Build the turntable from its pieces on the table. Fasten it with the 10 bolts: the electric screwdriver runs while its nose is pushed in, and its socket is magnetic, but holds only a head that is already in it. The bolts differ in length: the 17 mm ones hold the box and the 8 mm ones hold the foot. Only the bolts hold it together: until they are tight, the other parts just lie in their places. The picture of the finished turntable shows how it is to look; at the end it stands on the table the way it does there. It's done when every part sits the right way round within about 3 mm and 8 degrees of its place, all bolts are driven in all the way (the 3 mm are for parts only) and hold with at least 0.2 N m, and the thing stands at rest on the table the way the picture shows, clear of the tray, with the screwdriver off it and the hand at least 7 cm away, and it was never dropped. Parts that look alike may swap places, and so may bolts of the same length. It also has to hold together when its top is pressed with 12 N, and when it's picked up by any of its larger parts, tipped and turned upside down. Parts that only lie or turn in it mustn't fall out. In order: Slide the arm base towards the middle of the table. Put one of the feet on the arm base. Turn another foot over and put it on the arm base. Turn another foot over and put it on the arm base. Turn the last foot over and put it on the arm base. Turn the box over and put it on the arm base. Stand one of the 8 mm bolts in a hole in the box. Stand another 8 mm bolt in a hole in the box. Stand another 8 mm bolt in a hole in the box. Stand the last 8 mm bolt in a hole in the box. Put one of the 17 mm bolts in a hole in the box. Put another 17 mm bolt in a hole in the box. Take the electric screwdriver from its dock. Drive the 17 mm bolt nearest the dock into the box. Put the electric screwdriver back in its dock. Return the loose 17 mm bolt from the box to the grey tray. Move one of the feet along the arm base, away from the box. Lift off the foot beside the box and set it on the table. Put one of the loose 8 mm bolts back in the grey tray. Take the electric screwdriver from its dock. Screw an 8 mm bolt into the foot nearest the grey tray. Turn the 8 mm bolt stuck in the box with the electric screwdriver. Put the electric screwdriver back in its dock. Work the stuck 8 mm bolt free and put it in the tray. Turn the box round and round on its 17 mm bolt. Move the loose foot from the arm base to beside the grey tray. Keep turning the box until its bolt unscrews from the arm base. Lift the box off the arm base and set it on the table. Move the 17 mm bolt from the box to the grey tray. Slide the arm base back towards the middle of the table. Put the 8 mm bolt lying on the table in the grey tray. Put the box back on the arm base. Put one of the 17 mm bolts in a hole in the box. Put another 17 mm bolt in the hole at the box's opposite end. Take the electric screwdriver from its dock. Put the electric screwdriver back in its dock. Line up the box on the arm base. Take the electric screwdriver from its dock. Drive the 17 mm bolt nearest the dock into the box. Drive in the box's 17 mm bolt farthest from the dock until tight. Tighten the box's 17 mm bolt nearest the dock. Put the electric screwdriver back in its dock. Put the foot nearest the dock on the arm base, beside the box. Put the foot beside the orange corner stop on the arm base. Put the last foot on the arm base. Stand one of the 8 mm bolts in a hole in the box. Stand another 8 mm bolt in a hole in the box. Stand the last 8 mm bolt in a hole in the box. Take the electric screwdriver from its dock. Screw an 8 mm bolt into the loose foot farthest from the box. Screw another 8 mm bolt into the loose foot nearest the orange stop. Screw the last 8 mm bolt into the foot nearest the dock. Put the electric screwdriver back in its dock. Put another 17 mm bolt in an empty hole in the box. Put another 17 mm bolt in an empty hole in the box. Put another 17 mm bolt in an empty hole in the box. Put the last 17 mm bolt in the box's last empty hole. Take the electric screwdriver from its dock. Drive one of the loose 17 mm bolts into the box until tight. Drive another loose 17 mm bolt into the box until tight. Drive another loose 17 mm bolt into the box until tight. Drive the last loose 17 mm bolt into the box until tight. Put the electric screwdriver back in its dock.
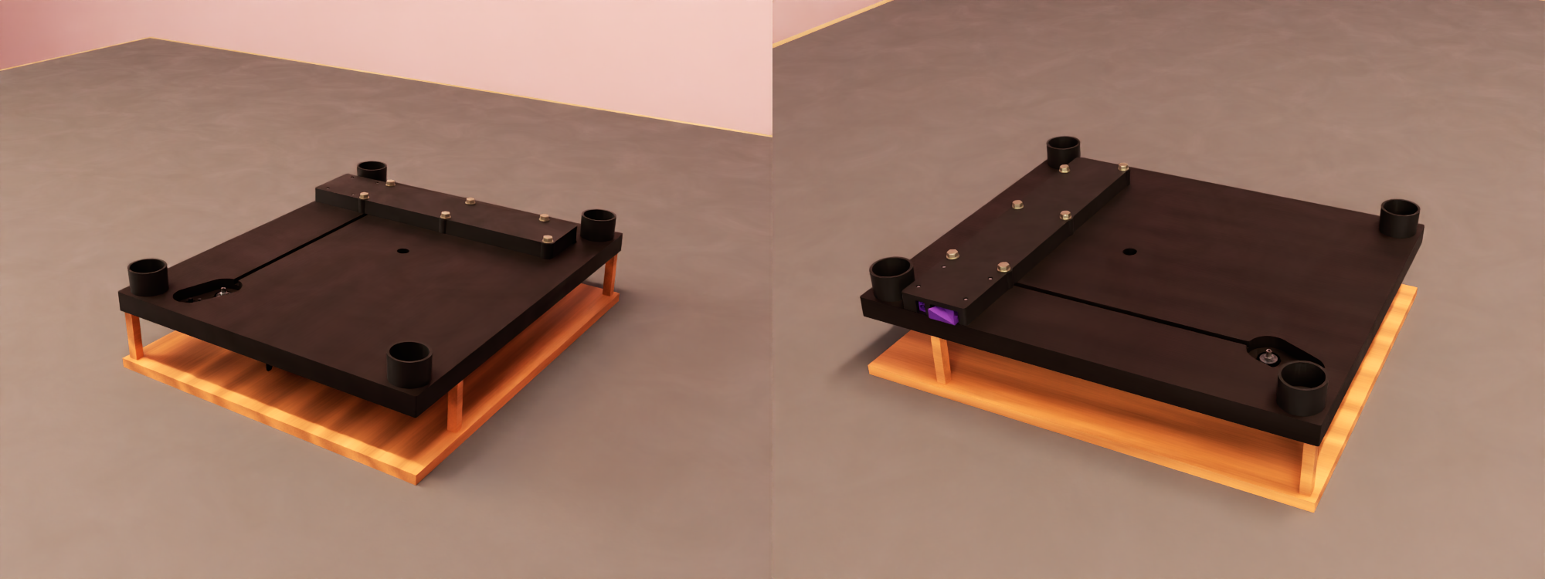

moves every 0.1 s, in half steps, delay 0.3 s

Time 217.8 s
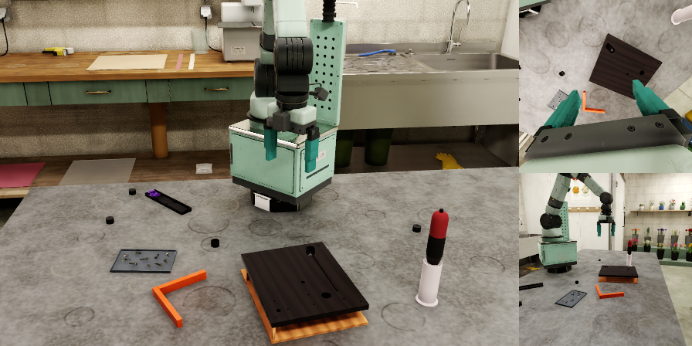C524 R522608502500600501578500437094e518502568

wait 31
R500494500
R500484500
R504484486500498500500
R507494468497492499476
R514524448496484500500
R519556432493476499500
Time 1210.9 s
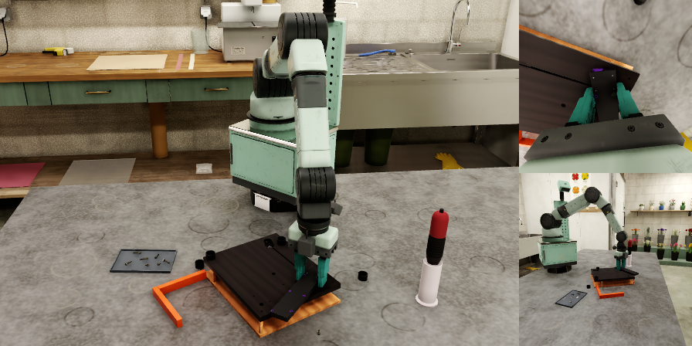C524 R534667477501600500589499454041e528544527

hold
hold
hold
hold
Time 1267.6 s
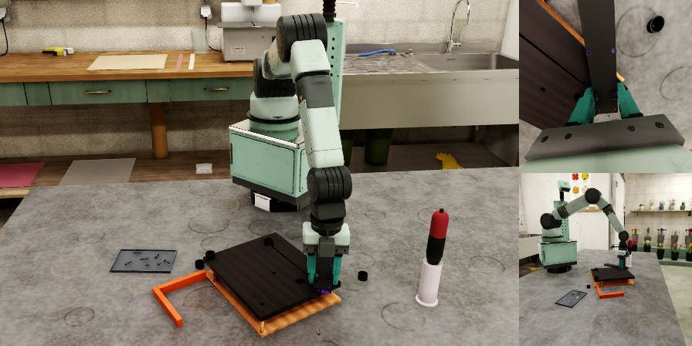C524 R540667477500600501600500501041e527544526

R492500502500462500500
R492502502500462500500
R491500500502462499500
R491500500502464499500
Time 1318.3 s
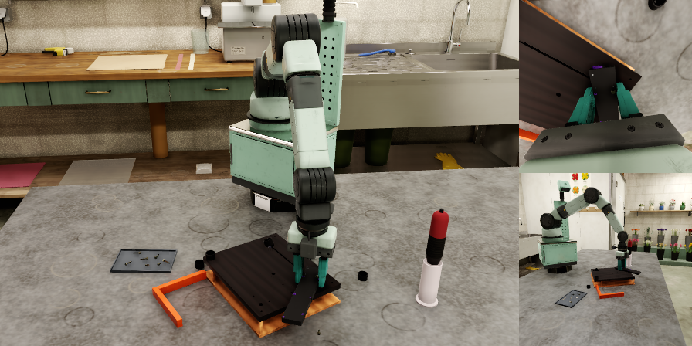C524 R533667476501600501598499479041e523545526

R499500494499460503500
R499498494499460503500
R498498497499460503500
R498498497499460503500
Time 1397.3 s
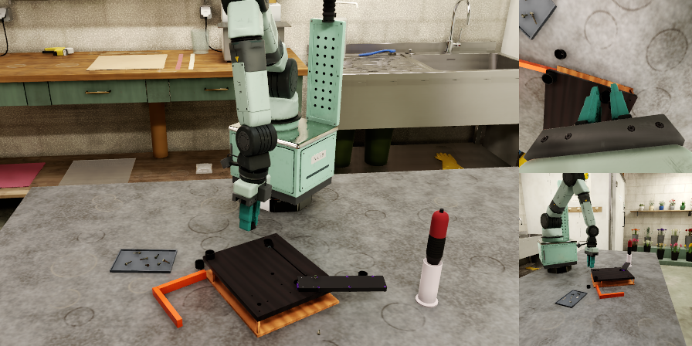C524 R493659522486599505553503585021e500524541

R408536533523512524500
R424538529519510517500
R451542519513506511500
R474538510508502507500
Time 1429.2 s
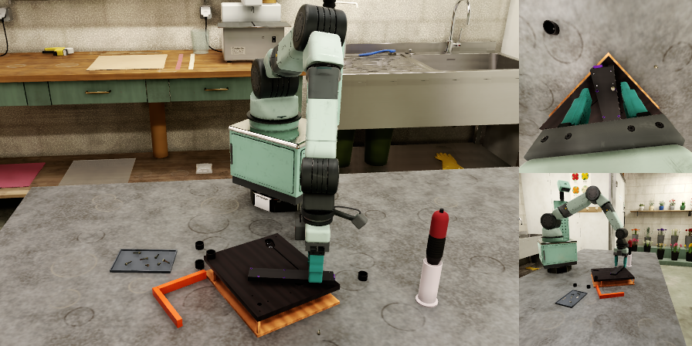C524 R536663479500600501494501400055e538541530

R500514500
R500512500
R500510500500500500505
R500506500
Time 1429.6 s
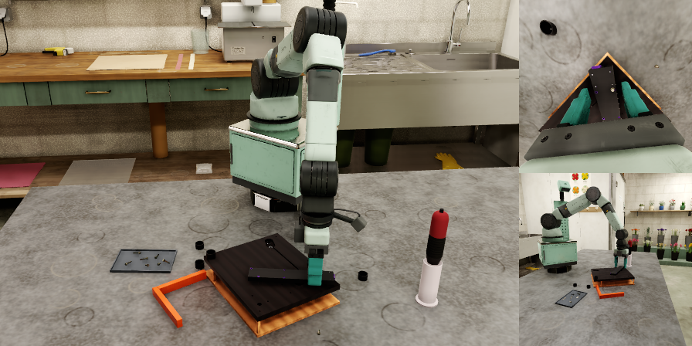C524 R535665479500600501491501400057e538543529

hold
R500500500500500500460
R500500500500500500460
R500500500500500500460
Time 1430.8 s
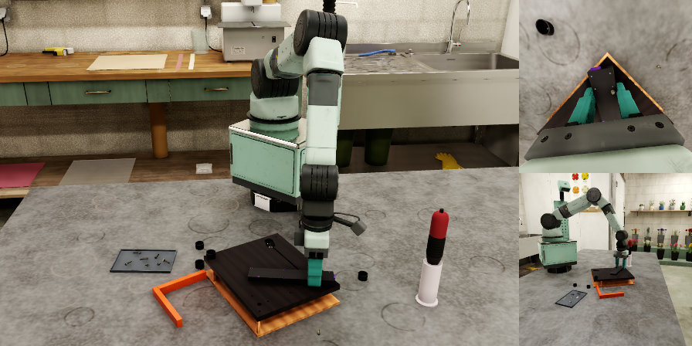C524 R535666479500600501491501400041e538544529

hold
hold
hold
hold
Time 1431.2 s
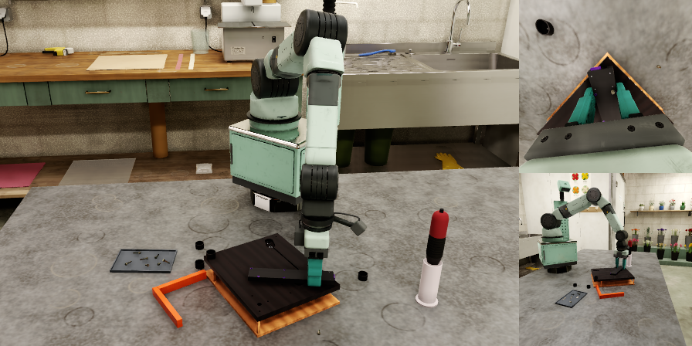C524 R535666479500600501491501400041e538544529

hold
hold
hold
hold
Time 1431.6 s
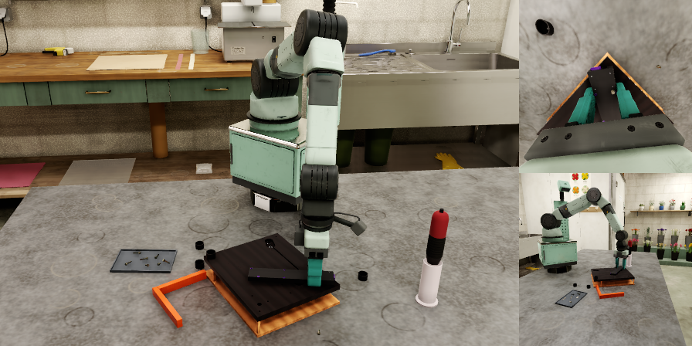C524 R535666479500600501491501400041e538544529

R500500500500496500500
R500500500500490500500
R499500498500484500500
R497500499500478500500
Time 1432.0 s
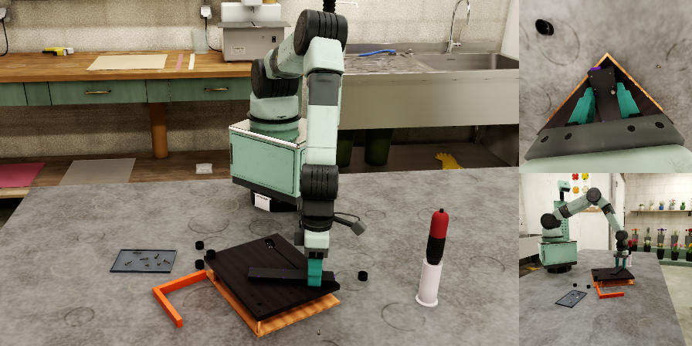C524 R535666479500600501493501400041e538543529

R497500499500470500500
R496500497500464500500
R496500497502460499500
R496500497502460499500
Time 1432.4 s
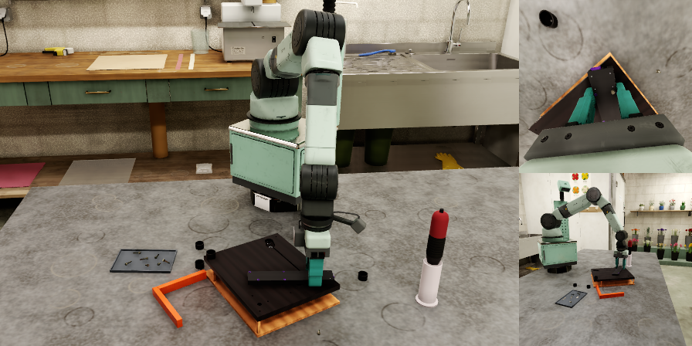C524 R535666479500600500511500401041e536543529

R496500497500460500500
R496500497500460500500
R496500497500460500500
R496500497500460500500
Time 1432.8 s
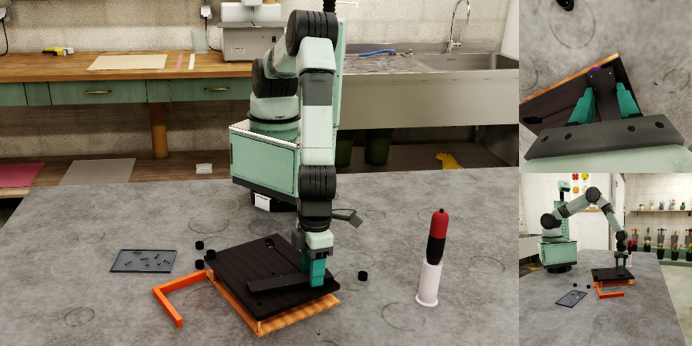C524 R534666478500600501535500406041e533543528

R498500497501460502500
R498500497501460502500
R498500497500460500500
R498500497500458500500
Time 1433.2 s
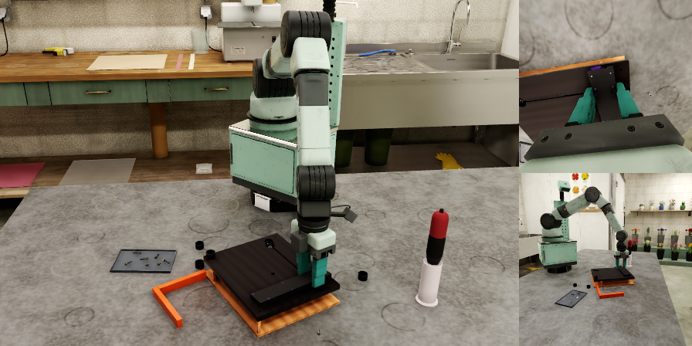C524 R533666477500600501563500422041e529543527

R498500497501460502500
R498500497501460502500
R500500496500460500500
R500500496501460502500
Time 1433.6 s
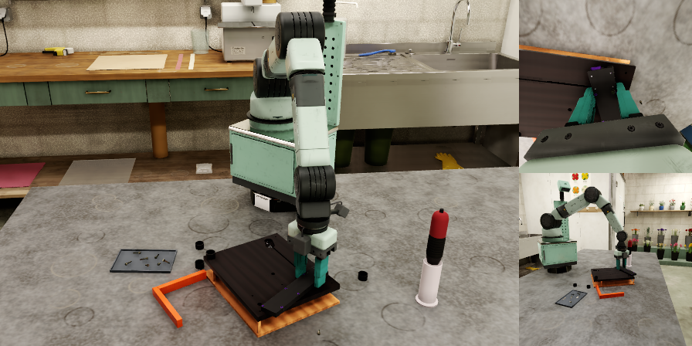C524 R533666477500600500582500443041e526543527

R501500497501460502500
R501500497500460500500
R501500497500460500500
R501500497501460502500
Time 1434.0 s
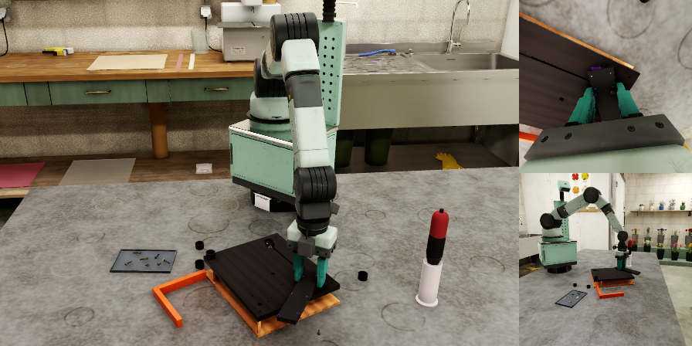C524 R533666476500600500595500470041e523544526

R501500497501460502500
R501500497502460499500
R501500497500460500500e477506497
R501500497501460502500
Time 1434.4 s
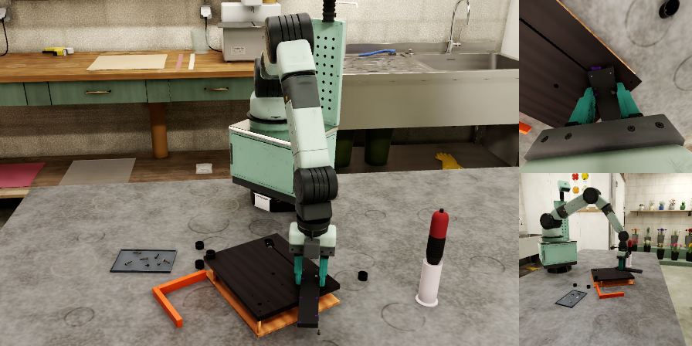C524 R533666475500600500600500498041e520545525

R501500497500460500500
R501500497500460500500
R501500497500460500500
R503500496500460500500
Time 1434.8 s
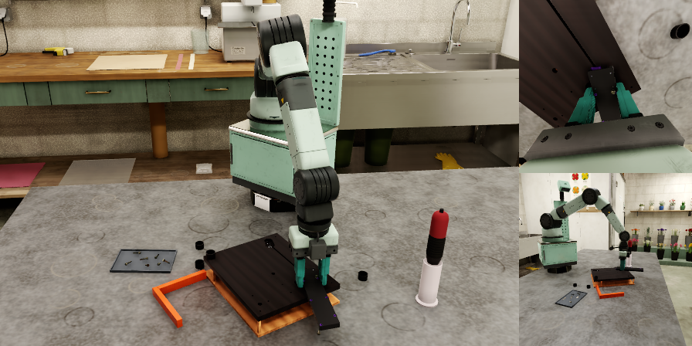C524 R534666474500600501597500523041e516546525

R503500496500460500500
R503500496500460500500
R503500496500460500500
R503500496498460501500
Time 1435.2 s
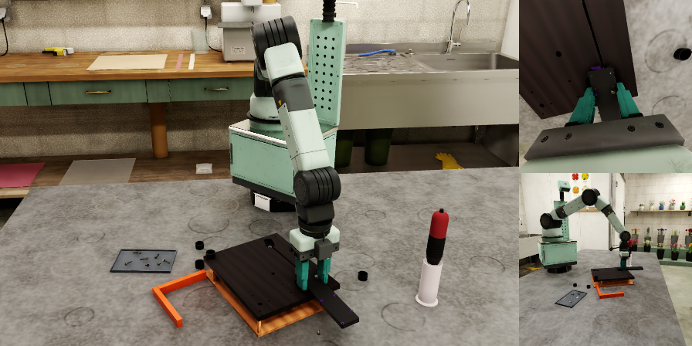C524 R534666473500600501587499550041e514547524

R503500498498460501500
R503500498498460501500
R503500498498460501500
R503500498500460500500
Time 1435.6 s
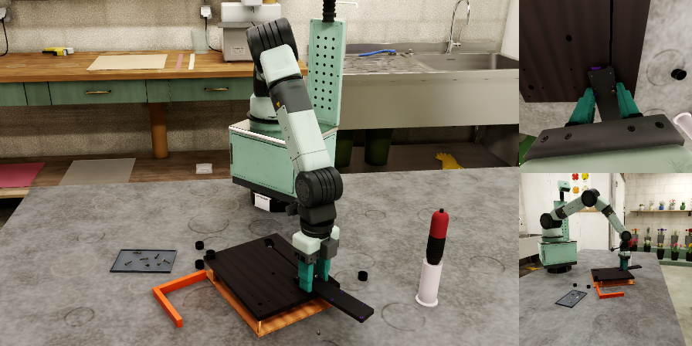C524 R535666473500600501569499572041e511548524

R503500498500460500500
R503500498498460501500
R503500498498460501500
R503500498500460500500
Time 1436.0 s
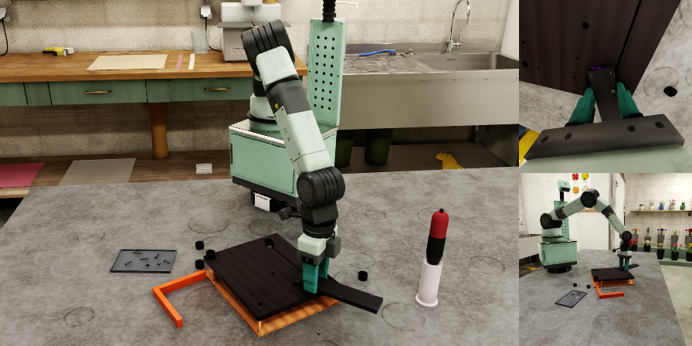C524 R536666473500600501543499590041e509550523

R503500498500464500500
R502500499498470501500
R502500499498478501500
R502500499500484500500
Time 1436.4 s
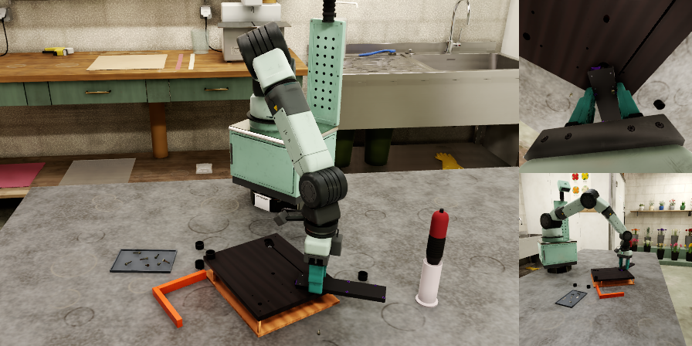C524 R537666473500600501519499598041e507551523

R500500500499490498500
hold
R499500498498500501500
hold
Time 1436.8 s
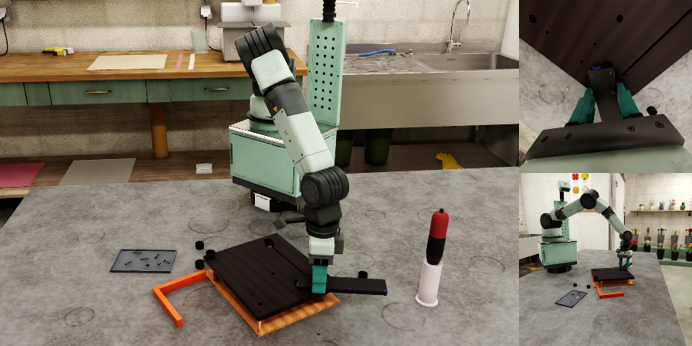C524 R537666473500600501507499600041e506551523

hold
hold
hold
hold
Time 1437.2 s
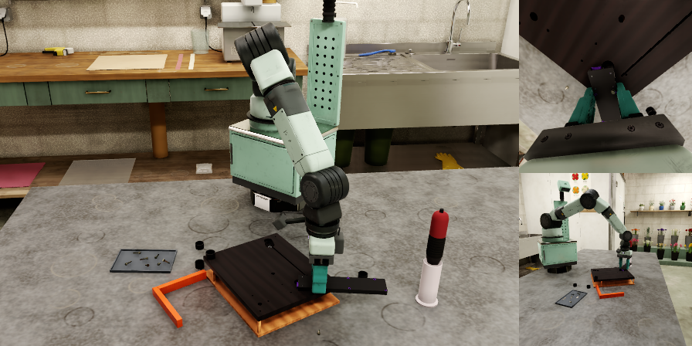C524 R537666473500600501507499600041e507551523

hold
hold
hold
hold
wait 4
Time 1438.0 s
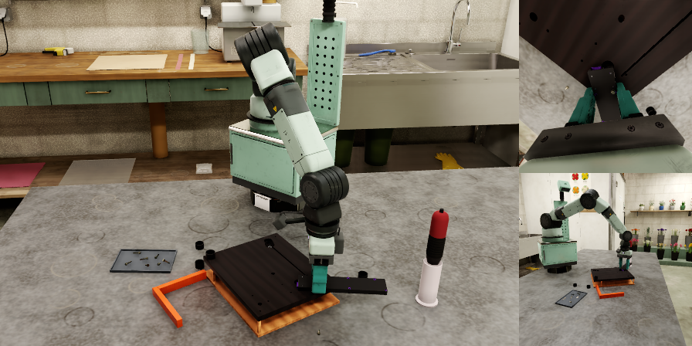C524 R537666473500600501507499600041e507551523

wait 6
R499500498498500501514
hold
hold
hold
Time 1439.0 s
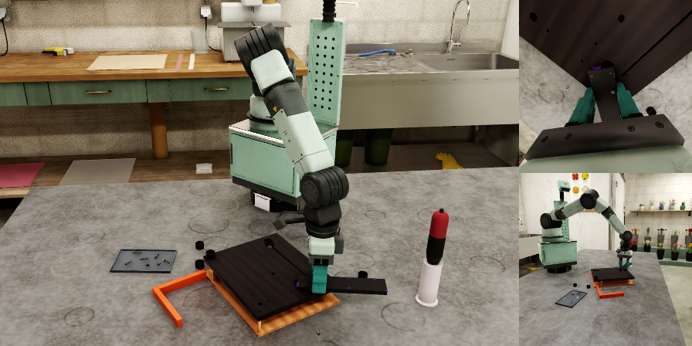C524 R537666473500600501507499600041e507551523

R501496502
R501488502
R501482502
R500484500
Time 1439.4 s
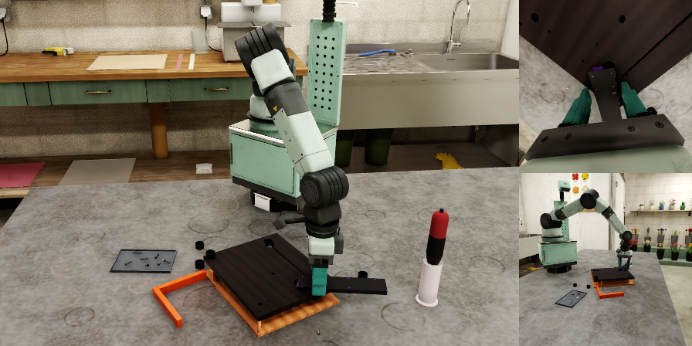C524 R537666472499600500507500600055e507551523

R498490501502504499500
R498494501502518499500
R500498500500538500500
R500500500500562500500
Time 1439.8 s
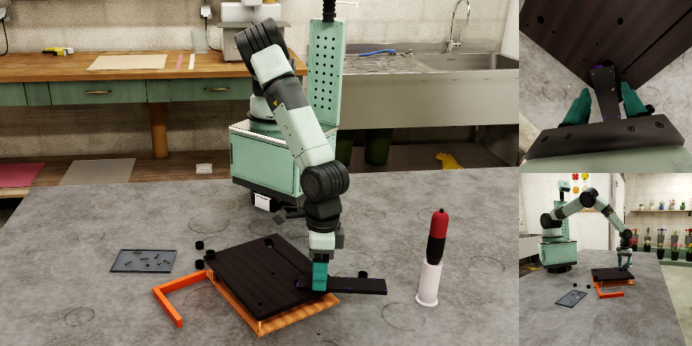C524 R537663473500600501509499600055e506549524

R501500502500580500500
R500500500500594500500
R502500499500602500500
R500500500500606500500
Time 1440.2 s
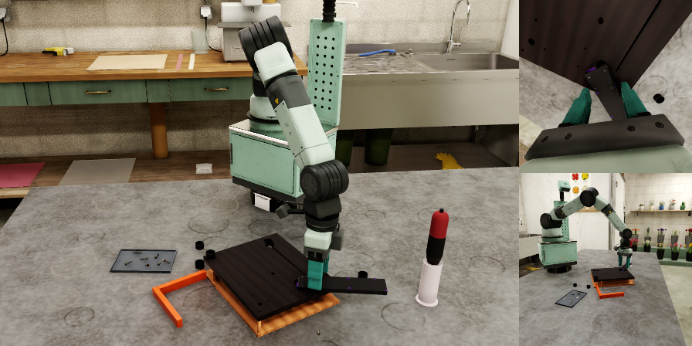C524 R537663473500600501546499589055e510547524

R500498500500606500500
R500500500500602500500
R500500500500604500500
R500500500500604500500
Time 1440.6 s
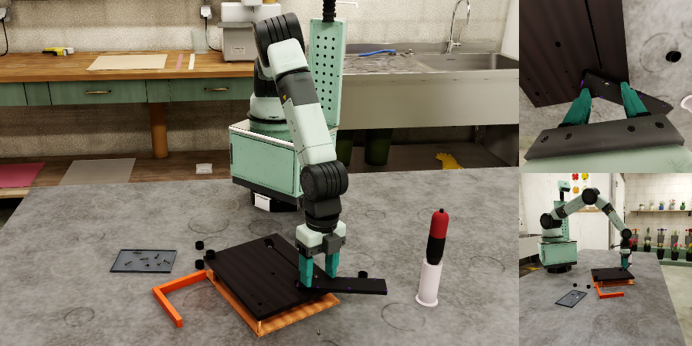C524 R537663473500600501594500534055e517545525

R500500500500604500500
R500500500500604500500
R500500500500602500500
R500500500500604500500
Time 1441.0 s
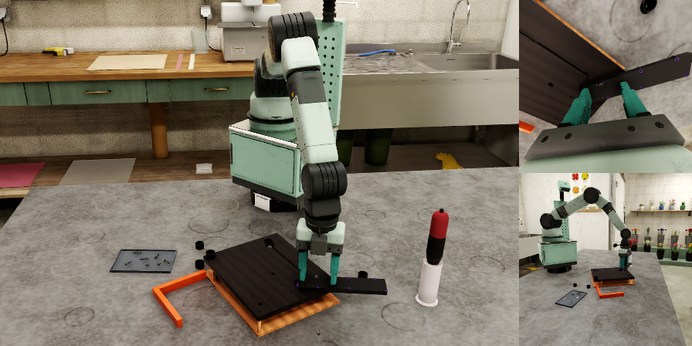C524 R537663473500600501592500461055e525544526

R501500502500604500500
R500500500500594500500
R500500500500580500500
R500500500500562500500
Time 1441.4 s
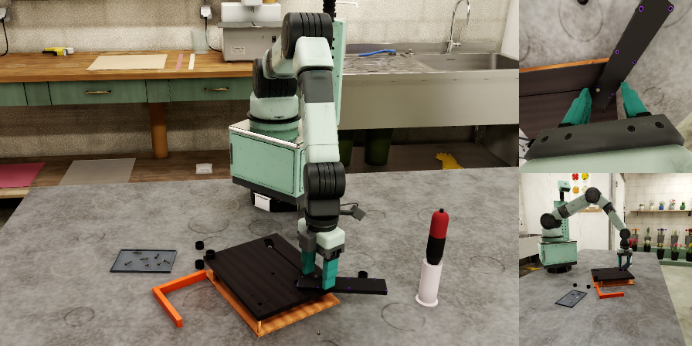C524 R537663473500600501542501409055e532544528

R500500500500542500500
R500500500500520500500
hold
hold
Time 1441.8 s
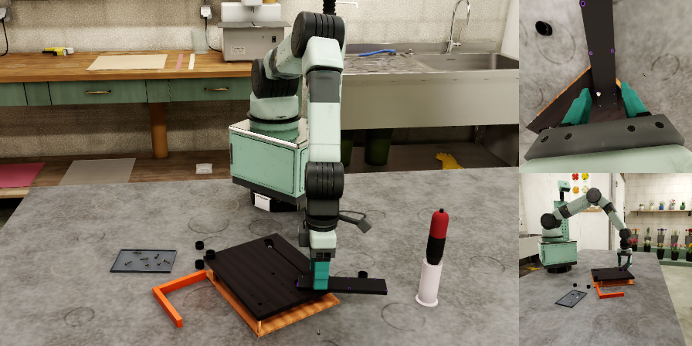C524 R537663473500600501496501400055e537544528

hold
hold
hold
hold
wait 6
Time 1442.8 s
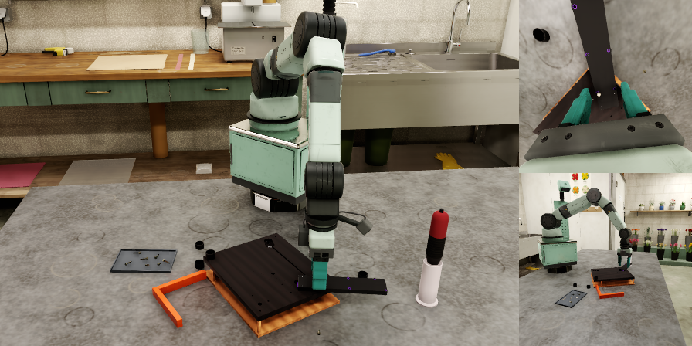C524 R537663473500600501494501400055e537544528

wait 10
R500500500500500500503
R500506500
R497512499500500500497
R497516499
R499514498
R500510500
R500506500
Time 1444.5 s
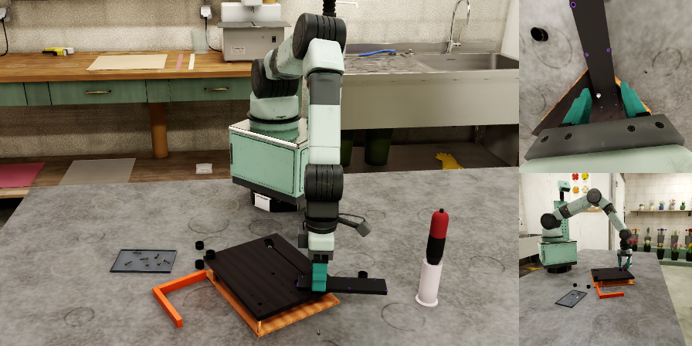C524 R537665473500600501494501400053e537546528

R500504500
hold
hold
R500500500500500500460
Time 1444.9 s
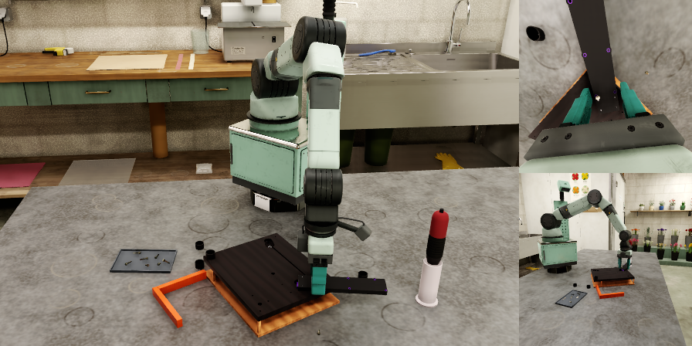C524 R537666473500600501494501400053e537547527

R500500500500500500460
R500500500500500500460
hold
R500500500500500500490
R500500500500500500490
R500500500500500500490
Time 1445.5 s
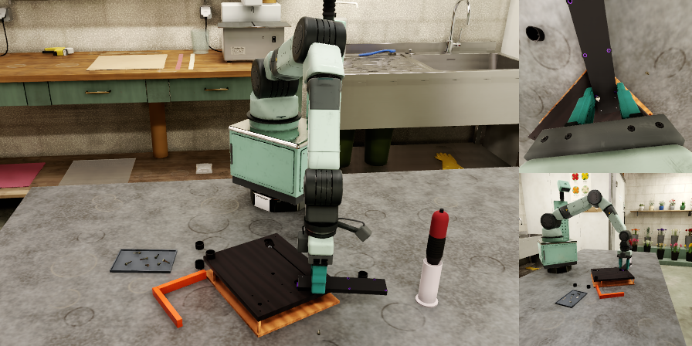C524 R537666473500600501494501400041e537547527

hold
hold
hold
hold
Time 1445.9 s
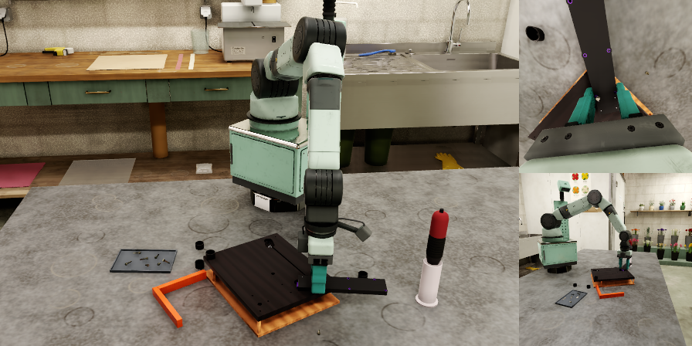C524 R537666473500600501494501400041e537547527

hold
hold
hold
hold
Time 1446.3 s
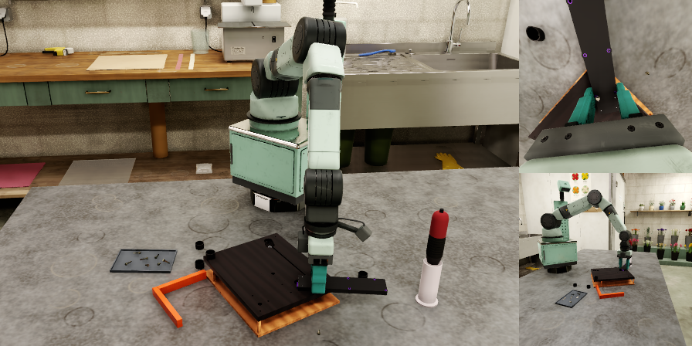C524 R537666473500600501494501400041e537547527

hold
hold
hold
hold
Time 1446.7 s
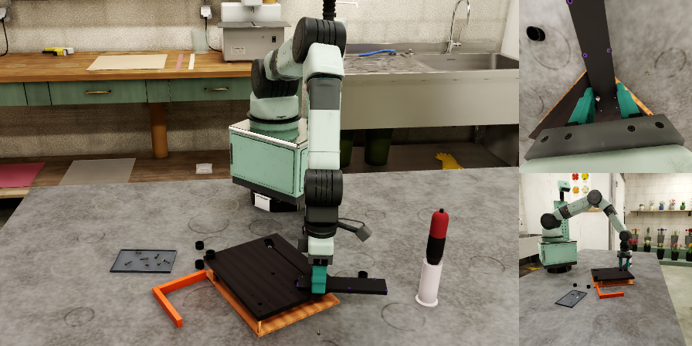C524 R537666473500600501494501400041e537547527

hold
hold
R500500500498496501500
R500500500498492501500
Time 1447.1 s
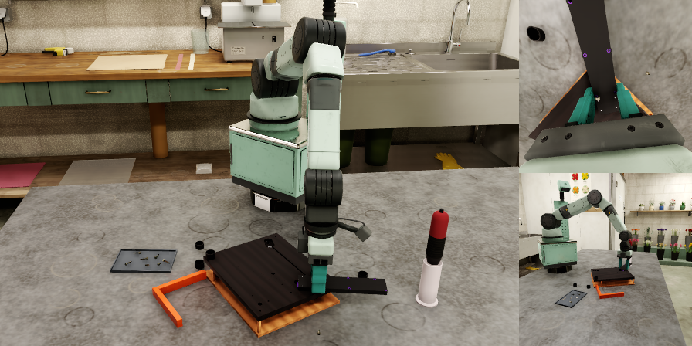C524 R537666473500600501494501400041e537547527

R500500500498484501500
R500500500500478500500
R503500501499470498500
R503500501499464498500
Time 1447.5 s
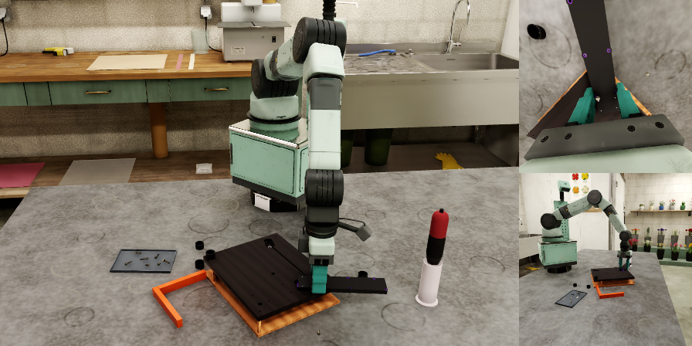C524 R537666473500600501499501400041e537547527

R503500501498460501500
R503500501498460501500
R502500503497460499500
R502500503499460498500
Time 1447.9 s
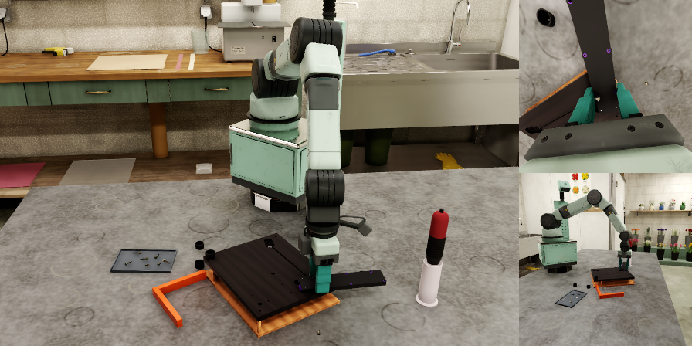C524 R538666473500600502523502403041e535547527

R502500503500460500500
R503500501497460499500
R503500501497460499500
R502500503499454498500e476496498
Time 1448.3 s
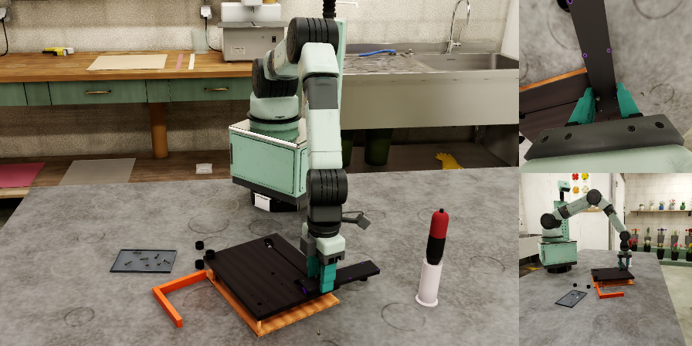C524 R538666474499600502550502413041e533546526

R504500503497448499500
R503502501497448499500
R503502501499458498500
R501500502499460498500
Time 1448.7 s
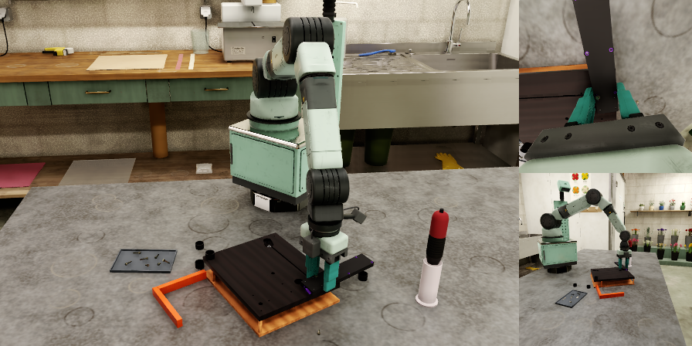C524 R539666475500600502572501430041e530546526

R501500502497460499500
R501500502497460499500
R499500503499460498500
R499500503501460497500
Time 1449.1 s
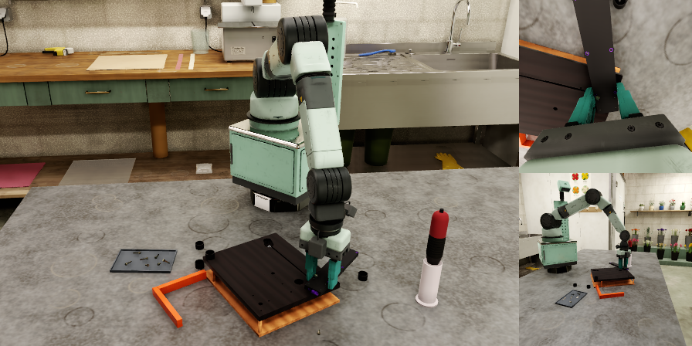C524 R539666475499600501589502454041e528545526

R499500503501460497500
R498500505499460498500
R498502505499460498500
R498502505501460497500
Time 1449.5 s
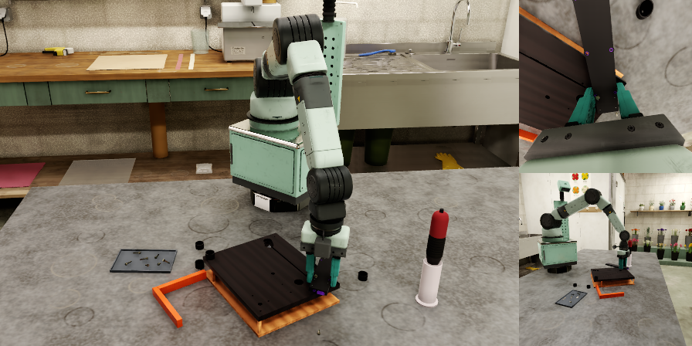C524 R539666476499600501599501485041e525545526

R497500504501460497500
R496500505501460497500
R496502505501460497500
R496502505501460497500
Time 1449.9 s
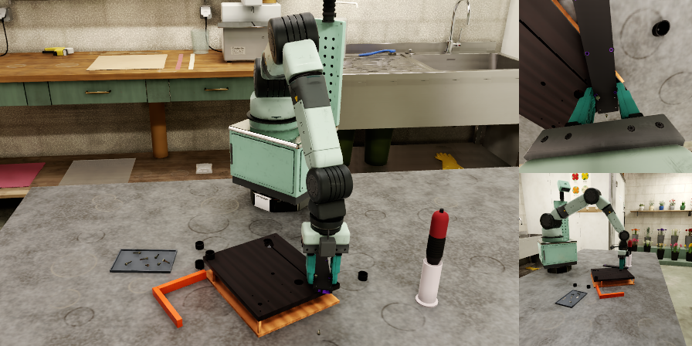C524 R539666477499600500599501514041e522545526

R496500505502462499500
R496500505503462498500
R494500506503460498500
R493500504502460499500
